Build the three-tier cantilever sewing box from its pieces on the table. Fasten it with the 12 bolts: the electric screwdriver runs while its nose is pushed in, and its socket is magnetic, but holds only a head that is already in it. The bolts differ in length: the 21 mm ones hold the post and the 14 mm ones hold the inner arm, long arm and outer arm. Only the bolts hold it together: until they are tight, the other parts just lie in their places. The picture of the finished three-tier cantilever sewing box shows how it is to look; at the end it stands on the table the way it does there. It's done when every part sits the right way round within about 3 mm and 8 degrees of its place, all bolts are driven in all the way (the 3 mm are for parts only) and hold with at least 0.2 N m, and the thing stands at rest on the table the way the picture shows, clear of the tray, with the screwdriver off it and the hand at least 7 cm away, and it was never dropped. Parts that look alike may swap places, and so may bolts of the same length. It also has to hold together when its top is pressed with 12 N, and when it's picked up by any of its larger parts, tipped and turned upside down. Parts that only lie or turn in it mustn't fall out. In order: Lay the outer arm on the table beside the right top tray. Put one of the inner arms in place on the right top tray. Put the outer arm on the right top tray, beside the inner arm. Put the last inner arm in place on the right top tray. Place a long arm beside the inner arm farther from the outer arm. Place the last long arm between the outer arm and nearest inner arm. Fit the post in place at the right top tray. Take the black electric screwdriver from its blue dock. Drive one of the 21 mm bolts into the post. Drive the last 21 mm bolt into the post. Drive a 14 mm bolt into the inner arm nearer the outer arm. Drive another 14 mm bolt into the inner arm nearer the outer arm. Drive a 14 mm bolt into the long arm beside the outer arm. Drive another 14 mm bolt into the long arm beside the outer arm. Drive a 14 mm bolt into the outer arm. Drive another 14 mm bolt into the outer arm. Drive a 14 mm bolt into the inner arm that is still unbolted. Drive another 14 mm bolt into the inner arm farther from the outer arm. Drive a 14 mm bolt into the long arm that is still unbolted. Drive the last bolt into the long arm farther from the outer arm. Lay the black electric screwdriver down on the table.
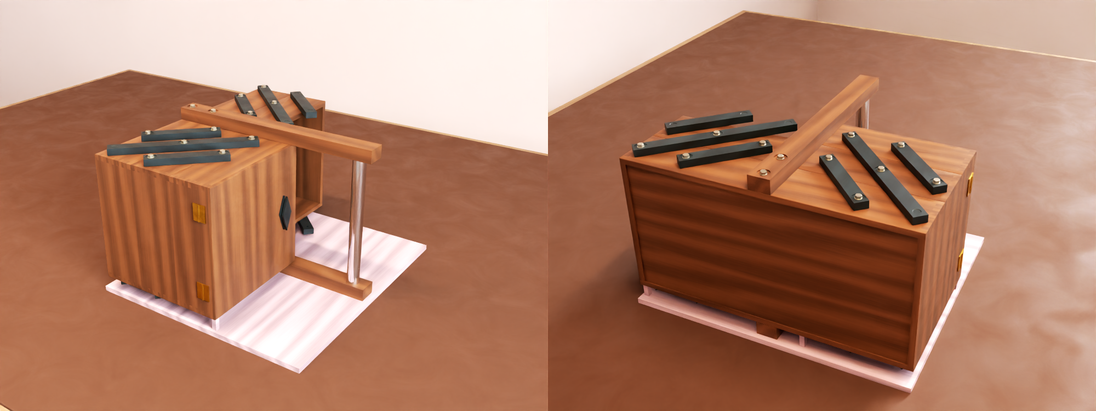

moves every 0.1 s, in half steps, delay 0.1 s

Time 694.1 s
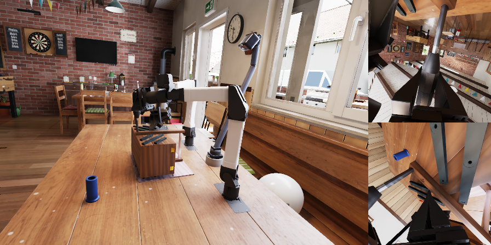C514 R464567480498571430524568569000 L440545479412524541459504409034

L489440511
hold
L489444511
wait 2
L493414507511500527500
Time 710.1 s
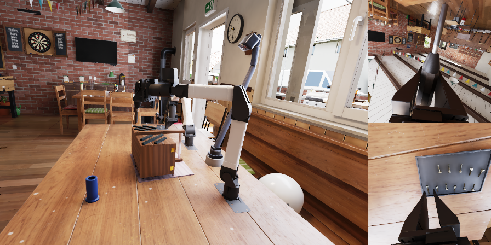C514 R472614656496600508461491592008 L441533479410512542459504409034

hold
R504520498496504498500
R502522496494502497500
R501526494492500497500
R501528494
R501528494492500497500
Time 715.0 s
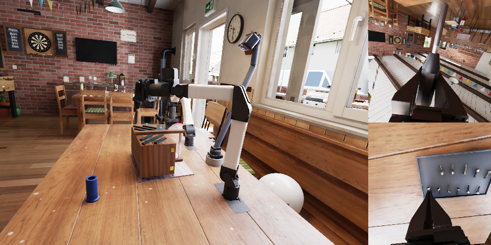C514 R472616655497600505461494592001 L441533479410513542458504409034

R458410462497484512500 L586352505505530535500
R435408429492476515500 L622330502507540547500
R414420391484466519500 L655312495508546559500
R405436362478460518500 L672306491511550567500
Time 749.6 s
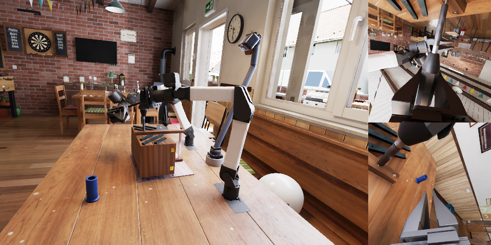C514 R431557478506528404480406472014 L448543482414523545454503411034

hold
L483462508507500515500
L485466507509498513500
L487488505506498505500
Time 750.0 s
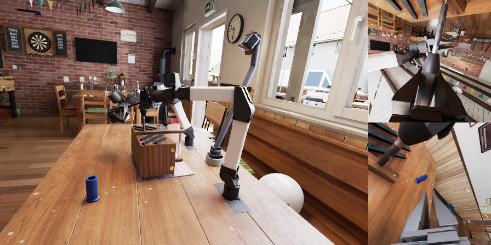C514 R431557478506528404480406472014 L448543482414523546454503411034

L494516501501498494500
L498548498496498483500
L505578494490498475500
L511608491485498464500
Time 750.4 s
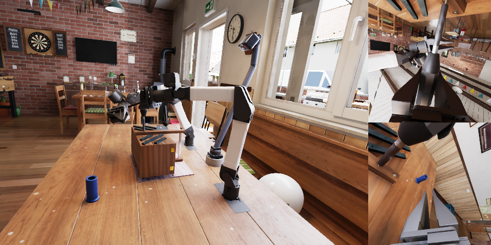C514 R431557478506528404480406472014 L448543482414524545454503411034

L515634487480498458500
L518640486480498456500
L520640486480498456500
hold
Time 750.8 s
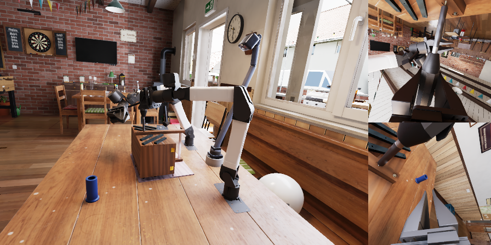C514 R431557478506528404479406472014 L447544482414525545454503411034

L519638488480498456500
hold
hold
hold
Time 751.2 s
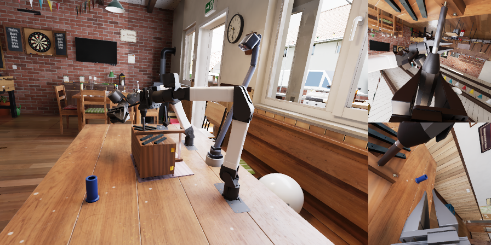C514 R431557478506528404479406472014 L447545482414525545454503411034

L521636488
hold
hold
hold
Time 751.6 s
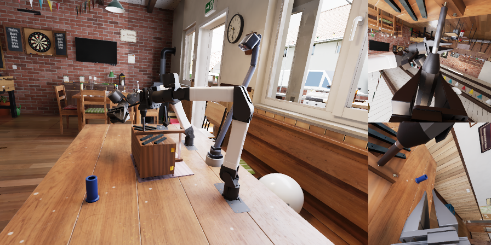C514 R431557478506528404479406472014 L447545482414525545454503411034

hold
hold
L521636488
hold
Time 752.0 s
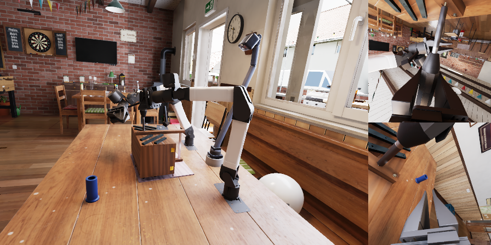C514 R431557478506528404479406472014 L447545482414526545455503411034

hold
L519628490482500460500
L517620490482500462500
hold
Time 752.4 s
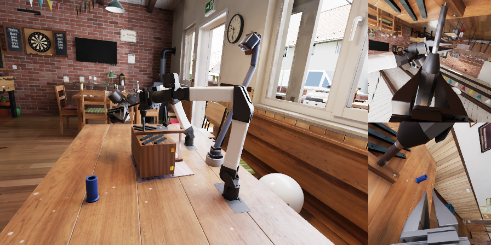C514 R431558478506528404479406472014 L447545482414526545455503411034

hold
hold
hold
hold
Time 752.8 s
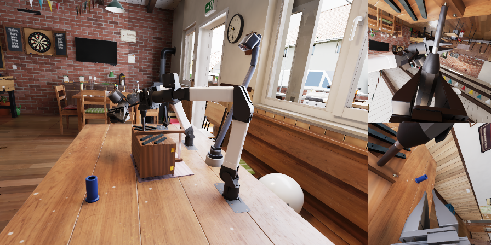C514 R431558478506528404479406472014 L447545482414526545455503411034

hold
L517618490
hold
hold
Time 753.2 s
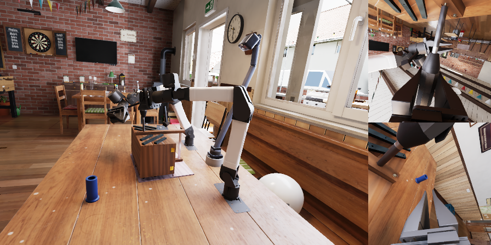C514 R431558478506528404479406472014 L447545482414526545455503411034

hold
hold
L517610492483500464500
L515578493488502475500
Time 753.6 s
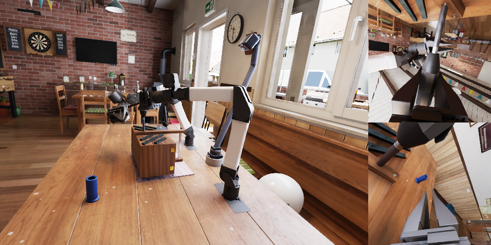C514 R431558478506528404479406472014 L447545482414526545455503411034

L512538497495502487500
L510492501504504502500
L506448505511504515500
L506426505514504523500
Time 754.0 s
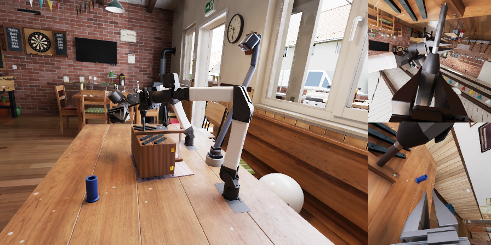C514 R431558478506528404479406472014 L447544482414525545455504411034

L504412504515504528500
L504410504
L504410504515504528500
hold
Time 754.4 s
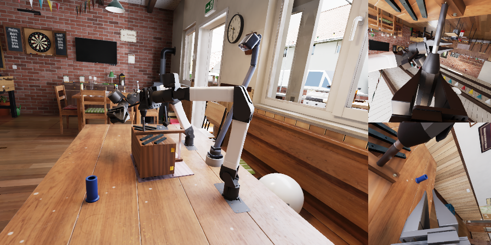C514 R431558478506528404479406472014 L447544482414524545455504411034

hold
hold
hold
hold
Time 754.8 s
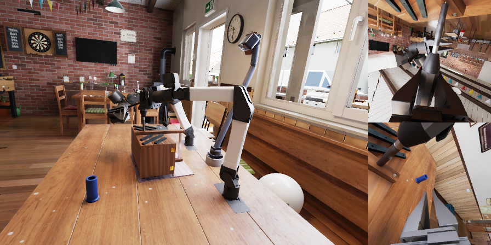C514 R431558478506528404479406471014 L447544482414524545455504411034

hold
hold
hold
hold
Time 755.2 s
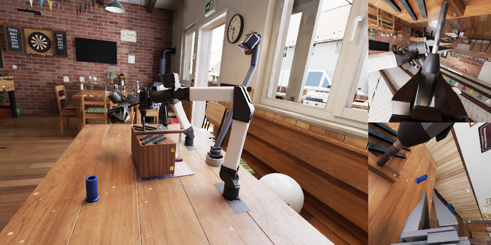C514 R431558478506528404479406471014 L447544482414524545455504411034

hold
hold
hold
hold
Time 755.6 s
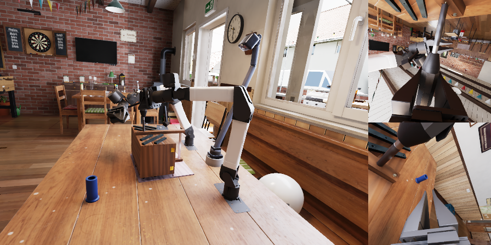C514 R431558478506528404479406471014 L447544482414524545455504411034

hold
hold
hold
hold
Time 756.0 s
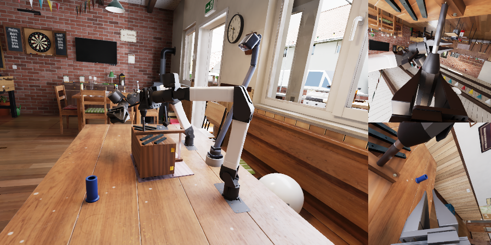C514 R431558478506528404479406471014 L447544482414524545455504411034

hold
hold
hold
L502414504514502525500
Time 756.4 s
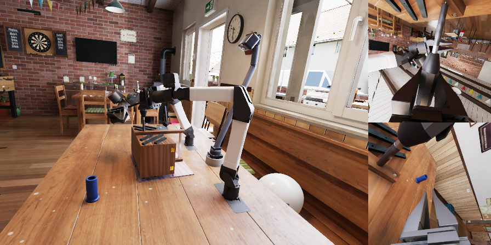C514 R431558478506528404479406471014 L447544482414524545455504411034

L500420500514500523500
L498434500512500519500
L500452498509498513500
L499480506508500505500
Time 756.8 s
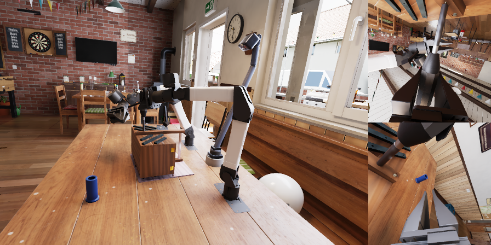C514 R431558478506528404479406471014 L447544482414524545455504411034

L498516520507504493500
L501544532508508485500
L506566541508510477500
L510584541507512471500
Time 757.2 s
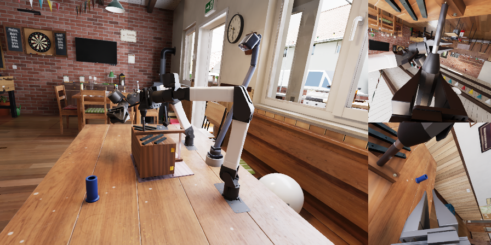C514 R431558478506528404479406471014 L448544483414525545454504411034

L512596539505510466500
L514598538503510466500
L515598536
L517598536503510466500
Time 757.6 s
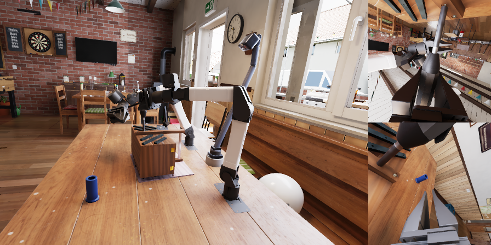C514 R431558478506528404479406471014 L448545483415526545454505411034

hold
hold
L517596536
hold
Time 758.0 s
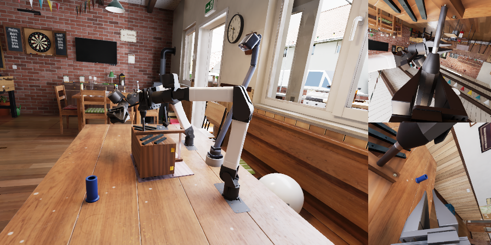C514 R431558478506528404479406471014 L447545483415526545455505411034

L517596536
hold
L517596536
hold
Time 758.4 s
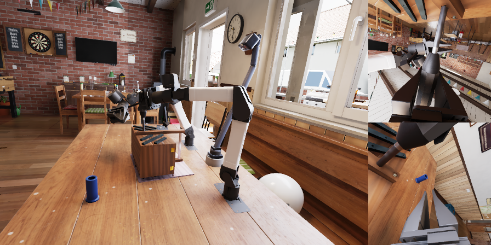C514 R431558478506528404479406471014 L447545483415526545455506411034

hold
L520602524495510465500
L524614504485506464500
L525614490480504464500
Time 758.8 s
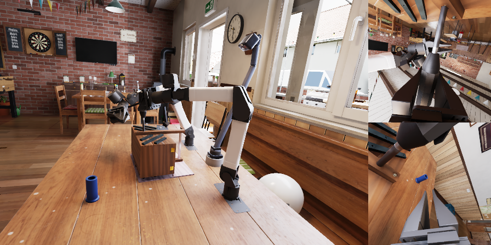C514 R431558478506528404479406471014 L447545483415526545455506411034

L522602484479502470500
L520594482479500472500
hold
hold
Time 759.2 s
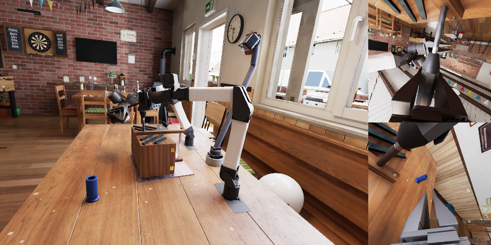C514 R431558478506528404479406471014 L447546482414526544455505411034

hold
hold
hold
hold
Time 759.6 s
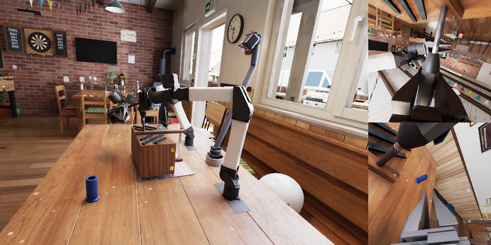C514 R431558478506528404479406471014 L447546482414526544455505411034

hold
hold
hold
hold
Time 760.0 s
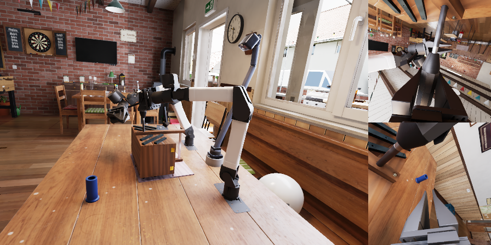C514 R431558478506528404479406471014 L447546482414526544455505411034

hold
hold
hold
hold
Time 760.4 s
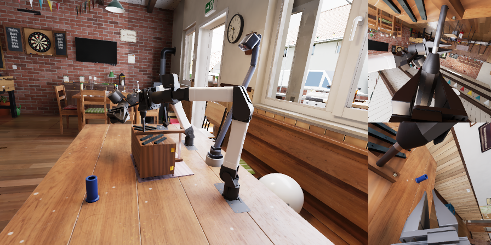C514 R431558478506528404479406471014 L447546482414526544455505411034

hold
hold
R487522511505504507508 L518602486481502470500
R485516531508506517500 L513616487479502468500
R476522558513512527500 L513628487478502464500
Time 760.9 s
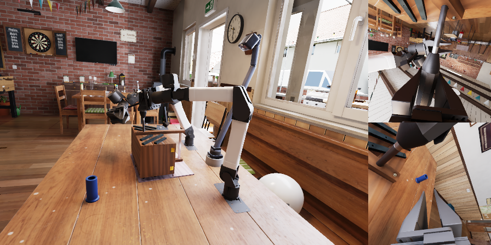C514 R431558478506528404481406471022 L447546482414526544455505411034

R459536588521518534500 L518636486476502461500
R450546614528520537500 L520640486476502459500
R449550628532520539500 L520638484
R456552634536518540500 L520638484476502459500
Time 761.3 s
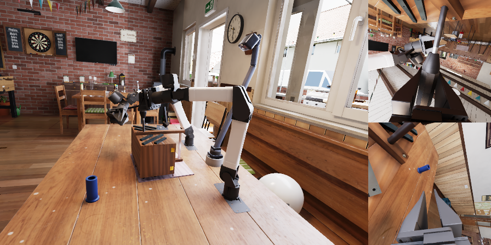C514 R423564490493536407490407465022 L447546482414527544455504411034

R466554635540516538500
R478556639543512534500 L522638484
R484556643545510533500
R489556646547506531500 L522640484
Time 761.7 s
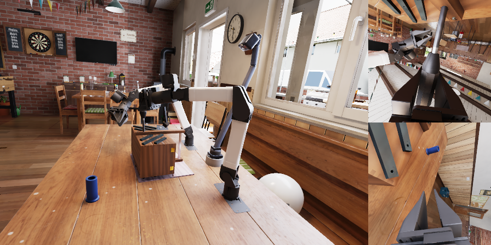C514 R417571508479548415500413451022 L447546482414527544455504411034

R493556648548504527500
R501552649548502525500 L522640484476502457500
R507550651550500523500
R509540656550498523500 L520640484
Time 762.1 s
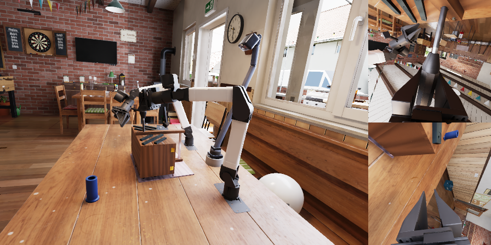C514 R413578528470560426507424436022 L447546482415527544455504411034

R506528657552494525500
R510532660552492521500
R516548658551488513500 L522642482
R522554657550486507500
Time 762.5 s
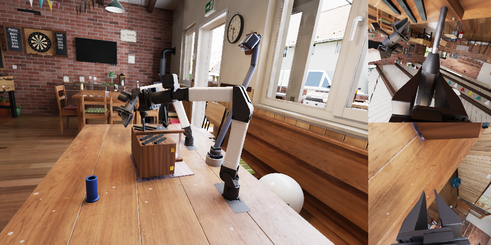C514 R413585549465571439512439422022 L447546482415527544455504411034

R528552658550484505500
R534548658548482503500
R537544656548478501500
R541542655546476499500
